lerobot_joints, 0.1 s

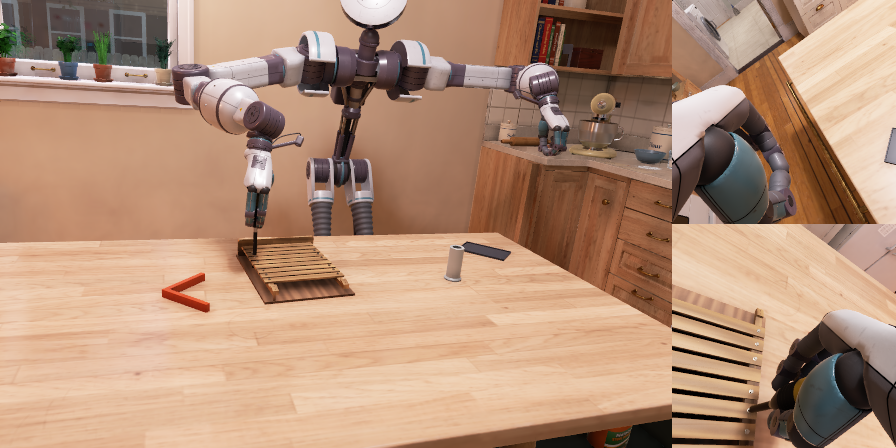R joints 86 66 -74 94 55 -68 47, 743 -494 148, -19 -5 -98, 94 -28 -17, 20, tips 22 40 152, 33 80 154, 9 81 154. L joints 90 91 -70 121 69 -57 36, 598 481 305, 0 0 -100, -100 0 0, 0, tips 24 -50 133, 28 -64 135, 9 -54 88. Torso joints 488. Base. Camera 2050 -702 539, -91 30 -29, 29 96 8
{"right_j1.pos": 86.3, "right_j2.pos": 66.4, "right_j3.pos": -73.8, "right_j4.pos": 93.9, "right_j5.pos": 55.4, "right_j6.pos": -67.5, "right_j7.pos": 47.4, "right_grip.pos": 17, "right_thumb_x.pos": 22.0, "right_thumb_y.pos": 39.5, "right_thumb_z.pos": 152.3, "right_index_x.pos": 32.9, "right_index_y.pos": 79.9, "right_index_z.pos": 154.0, "right_middle_x.pos": 8.7, "right_middle_y.pos": 80.7, "right_middle_z.pos": 153.8, "left_j1.pos": 90.4, "left_j2.pos": 91.4, "left_j3.pos": -69.8, "left_j4.pos": 121.1, "left_j5.pos": 69.0, "left_j6.pos": -57.0, "left_j7.pos": 36.1, "left_grip.pos": 0, "left_thumb_x.pos": 24.3, "left_thumb_y.pos": -49.6, "left_thumb_z.pos": 133.1, "left_index_x.pos": 28.0, "left_index_y.pos": -64.0, "left_index_z.pos": 134.8, "left_middle_x.pos": 9.0, "left_middle_y.pos": -54.4, "left_middle_z.pos": 88.2, "t1.pos": 487.7, "forward.pos": 0.0, "left.pos": 0.0, "turn_left.pos": 0.0}

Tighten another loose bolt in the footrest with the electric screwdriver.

{"right_j1.pos": 86.0, "right_j2.pos": 65.3, "right_j3.pos": -73.4, "right_j4.pos": 93.9, "right_j5.pos": 53.0, "right_j6.pos": -71.6, "right_j7.pos": 55.4, "right_grip.pos": 5, "right_thumb_x.pos": 22.6, "right_thumb_y.pos": 61.5, "right_thumb_z.pos": 144.3, "right_index_x.pos": 32.1, "right_index_y.pos": 70.6, "right_index_z.pos": 151.1, "right_middle_x.pos": 8.8, "right_middle_y.pos": 68.1, "right_middle_z.pos": 148.7, "left_j1.pos": 90.3, "left_j2.pos": 91.5, "left_j3.pos": -69.8, "left_j4.pos": 121.1, "left_j5.pos": 68.9, "left_j6.pos": -56.9, "left_j7.pos": 36.1, "left_grip.pos": 0, "left_thumb_x.pos": 24.5, "left_thumb_y.pos": -50.5, "left_thumb_z.pos": 132.7, "left_index_x.pos": 28.0, "left_index_y.pos": -63.8, "left_index_z.pos": 134.0, "left_middle_x.pos": 9.0, "left_middle_y.pos": -54.4, "left_middle_z.pos": 88.3, "t1.pos": 487.8, "forward.pos": 0.0, "left.pos": 0.0, "turn_left.pos": 0.0}
